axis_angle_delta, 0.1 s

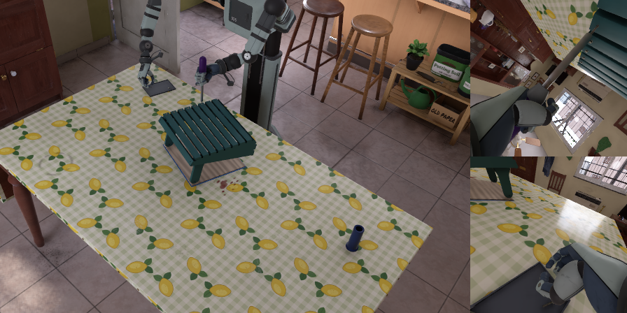R 543 -213 39, -14 47 -87, 99 11 -10, 3, tips 14 28 90, 15 51 92, 5 36 62, -8 34 55. L 643 212 322, 93 35 -9, -34 94 7, 0, tips 30 -53 87, 17 -30 59, 5 -29 58, -8 -27 54. Base. Camera 1823 1338 1449, -58 -44 -69, -65 75 7

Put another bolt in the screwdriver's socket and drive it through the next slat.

right position: 0.0 0.0 0.0; gripper: 0.3; thumb: 0.0 0.0 0.1; index: 0.0 0.0 0.0; middle: 0.0 0.0 -0.1; ring: 0.0 0.0 0.1
left position: 0.1 -0.1 -0.1; rotation: -0.42 0.91 -0.07 0.2; thumb: -0.1 -0.1 -0.1; index: 0.2 -0.8 -1.0; middle: 0.0 -0.9 -0.8; ring: -0.1 -0.9 -1.1
base: 0.0 0.0 0.0
